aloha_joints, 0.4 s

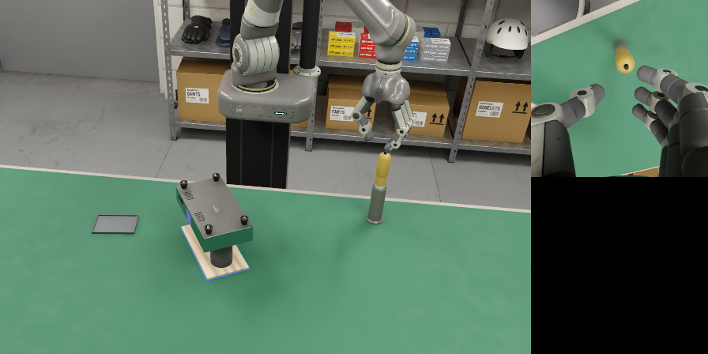R joints -34 14 15 105 -22 70 -38, 409 368 279, 3 4 -100, 37 93 5, 40, tips 0 -32 174, 30 31 177, 0 31 177, -30 31 177. Torso joints 712. Base. Camera 1739 199 1031, -82 -8 -56, -11 99 3
[-0.585, 0.237, 0.253, 1.830, -0.389, 1.215, -0.669, 0.26, 0.000, -0.032, 0.174, 0.030, 0.031, 0.177, 0.000, 0.031, 0.177, -0.030, 0.031, 0.177, 0.712, 0.000, 0.000, 0.000]

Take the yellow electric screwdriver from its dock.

[-0.610, 0.258, 0.266, 1.837, -0.384, 1.182, -0.620, 0.37, 0.000, -0.040, 0.176, 0.030, 0.039, 0.178, 0.000, 0.039, 0.178, -0.030, 0.038, 0.178, 0.712, 0.000, 0.000, 0.000]
